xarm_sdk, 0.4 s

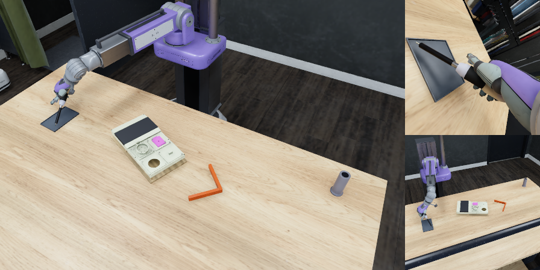R 677 -215 50, -21 -7 -98, 41 -91 -3, 0, tips 66 95 79, 21 41 85, 5 34 80, -11 32 76, -27 40 72. Base. Camera 1405 922 1021, -62 -34 -71, -50 87 1
arm.set_servo_cartesian([677.2, -215.2, 50.0, -178.5, 12.5, 24.4])
arm.set_gripper_position(0)
arm.move_thumb(66.0, 95.2, 79.0)
arm.move_index(21.1, 41.4, 85.1)
arm.move_middle(5.1, 34.5, 80.3)
arm.move_ring(-10.9, 32.0, 75.6)
arm.move_little(-27.4, 39.5, 72.1)
base.move(0.0, 0.0, 0.0)

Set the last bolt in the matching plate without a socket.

arm.set_servo_cartesian([684.6, -204.6, 72.6, -179.3, 13.3, 27.3])
arm.move_thumb(64.9, 95.9, 79.5)
arm.move_index(21.2, 40.0, 81.1)
arm.move_middle(5.2, 33.7, 74.5)
arm.move_ring(-10.9, 31.4, 71.1)
arm.move_little(-27.3, 39.0, 70.1)
